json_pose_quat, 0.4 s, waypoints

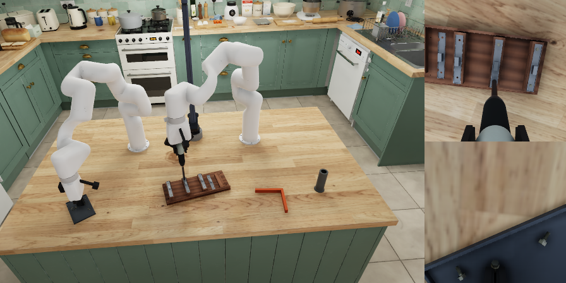R 494 -537 28, 0 -1 -100, 99 12 0, 2. L 409 -55 231, 2 0 -100, 34 -94 0, 34. Camera 1444 44 1028, -80 4 -60, 7 100 -3
{"right": {"position": [0.494, -0.537, 0.028], "rotation": [0.004, 0.664, 0.748, -0.003], "gripper": 0.002}, "left": {"position": [0.409, -0.055, 0.231], "rotation": [0.000, -0.985, -0.175, -0.011], "gripper": 0.034}}

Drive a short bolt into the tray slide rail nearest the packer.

{"right": {"position": [0.494, -0.533, 0.061], "rotation": [-0.003, 0.664, 0.748, 0.002], "gripper": 0.000}, "left": {"position": [0.408, -0.055, 0.226], "rotation": [-0.003, -0.985, -0.174, -0.013], "gripper": 0.000}}
